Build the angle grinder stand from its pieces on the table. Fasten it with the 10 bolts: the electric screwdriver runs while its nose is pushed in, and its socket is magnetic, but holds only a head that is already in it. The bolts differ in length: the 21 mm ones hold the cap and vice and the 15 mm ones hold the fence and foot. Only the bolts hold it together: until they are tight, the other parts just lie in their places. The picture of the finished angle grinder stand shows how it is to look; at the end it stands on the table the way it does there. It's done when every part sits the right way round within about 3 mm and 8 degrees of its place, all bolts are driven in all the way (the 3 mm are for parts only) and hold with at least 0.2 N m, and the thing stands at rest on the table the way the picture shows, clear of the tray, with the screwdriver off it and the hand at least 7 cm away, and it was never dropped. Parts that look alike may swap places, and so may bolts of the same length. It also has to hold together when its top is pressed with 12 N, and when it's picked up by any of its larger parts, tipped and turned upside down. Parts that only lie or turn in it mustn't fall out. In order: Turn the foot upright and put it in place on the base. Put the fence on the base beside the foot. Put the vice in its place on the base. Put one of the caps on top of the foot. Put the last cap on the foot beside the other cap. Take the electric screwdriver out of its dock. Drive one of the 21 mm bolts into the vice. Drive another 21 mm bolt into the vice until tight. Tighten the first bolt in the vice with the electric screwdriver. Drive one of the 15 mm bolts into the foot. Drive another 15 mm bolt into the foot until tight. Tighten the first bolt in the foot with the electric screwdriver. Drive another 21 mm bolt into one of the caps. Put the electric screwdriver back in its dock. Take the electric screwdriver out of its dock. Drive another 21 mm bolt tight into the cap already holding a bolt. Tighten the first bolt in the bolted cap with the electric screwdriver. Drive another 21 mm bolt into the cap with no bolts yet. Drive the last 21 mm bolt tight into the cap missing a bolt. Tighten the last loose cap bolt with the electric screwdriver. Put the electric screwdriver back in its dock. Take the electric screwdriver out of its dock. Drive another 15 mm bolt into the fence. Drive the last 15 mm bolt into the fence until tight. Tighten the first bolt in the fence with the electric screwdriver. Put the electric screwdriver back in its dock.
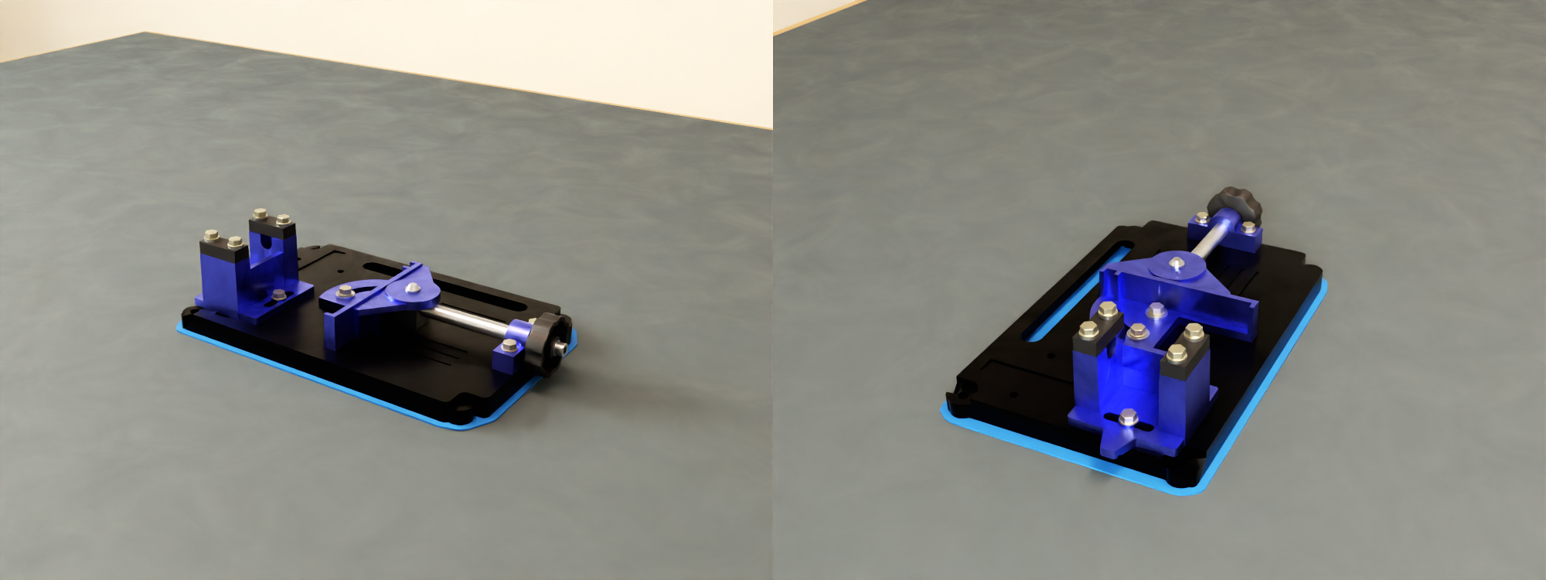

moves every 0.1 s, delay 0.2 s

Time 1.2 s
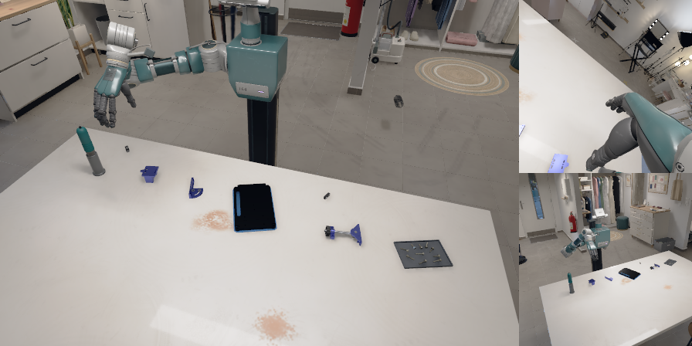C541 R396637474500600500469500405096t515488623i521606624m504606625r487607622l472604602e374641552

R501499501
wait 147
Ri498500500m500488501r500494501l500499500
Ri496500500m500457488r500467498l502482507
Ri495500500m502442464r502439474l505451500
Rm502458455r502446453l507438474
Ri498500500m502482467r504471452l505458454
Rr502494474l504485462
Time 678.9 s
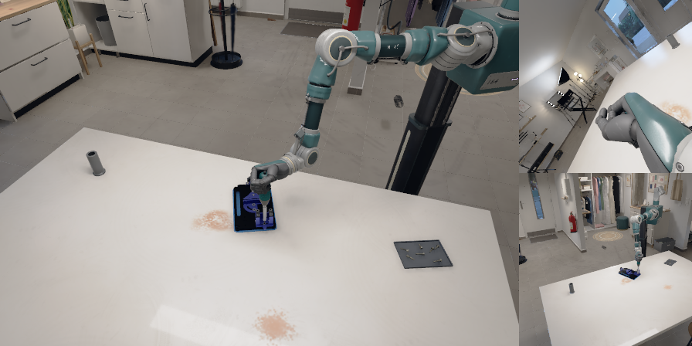C541 R501664415479510403402499521000t534565602i520539566m505536569r491530567l479528566e556588482

Re502500481
Rm501506486l498512481
hold
hold
Rr499511485
Rt500502499
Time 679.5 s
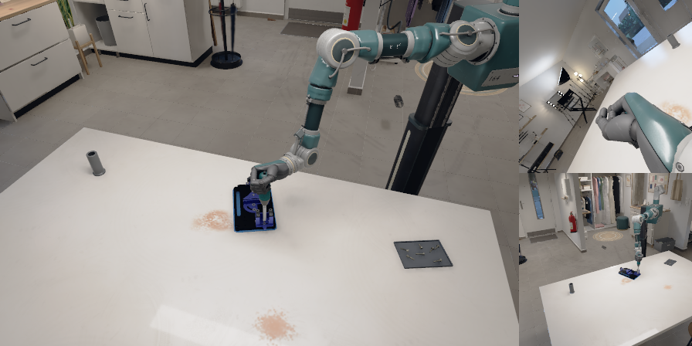C541 R501664414479510403402499521000t534565602i520539566m506536569r491530567l479528566e556587478

Rm500506486
hold
hold
Rt499501499
hold
Rt499500500m499506486
hold
hold
Rt500501499
Rl499513482
hold
hold
Rt499501499
hold
Rm500506486
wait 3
Rt499502500
hold
hold
R501499501t499501499
Rt500501499l498513482
R501498502t500500499
R501498503
R501498503
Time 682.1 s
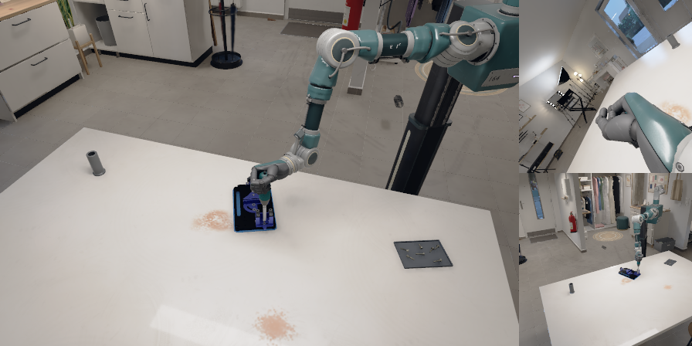C541 R501664415480510403402499520000t535565602i520539566m505536569r491530567l480528566e556587478

R502499502
R503499500t499501499
R503499499500500499500
R502499498
R502499497t499501500
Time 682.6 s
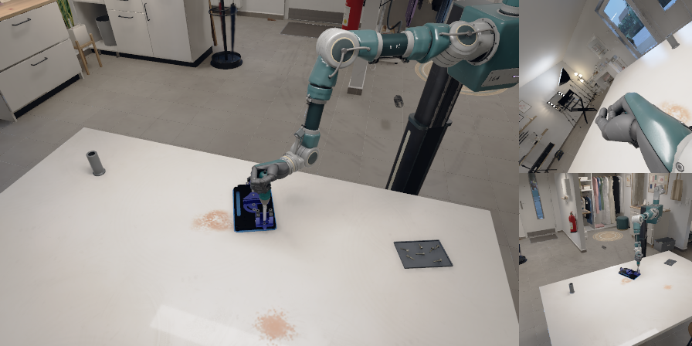C541 R502664415479509403402499521000t535565602i520539566m505536569r491530567l479528566e556587478

hold
R501499498t499502500
R500499498l498512481
R499499498
Rt500501499
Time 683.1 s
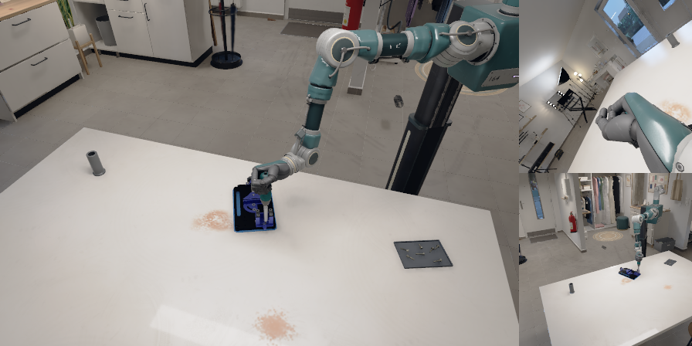C541 R502664414480510403402500520000t534565602i520539566m505536569r491530567l479528566e556587478

R499499500i499505490
R499498501
R500499502m501506486
R500499503
R501499504
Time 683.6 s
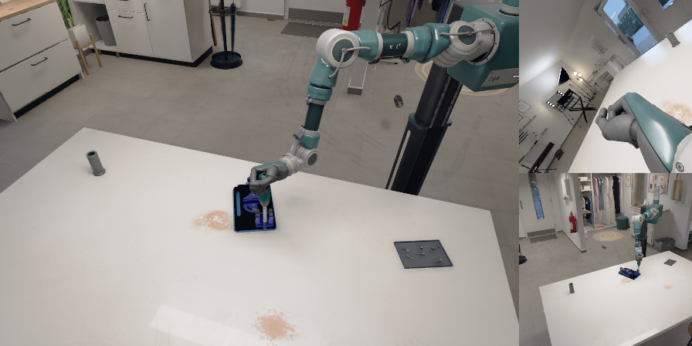C541 R501664414480509403402500521000t535565602i520539566m505536569r491530567l479528566e556587478

R501499504r499511484
R502499503
R502499503m500506486
R503499503t499501499l499513482
R503499501
